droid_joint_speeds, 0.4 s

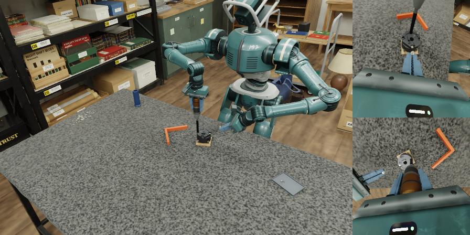R joints 97 21 -93 88 -84 90 55, 480 -50 969, 1 0 -100, 21 -98 0, 38. L joints 61 55 -82 109 -77 35 -43, 441 77 870, 17 -78 -60, -98 -21 0, 3. Torso joints 365. Base. Camera 1412 636 1671, -63 -56 -54, -63 78 -7

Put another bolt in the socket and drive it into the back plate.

[0.12, -0.01, 0.11, -0.03, 0.12, 0.11, 0.00, 1.00, 0.00, 0.00, 0.00, 0.00, 0.00, 0.00, 0.00, 1.00, 0.001, 0.000, 0.000, 0.000]
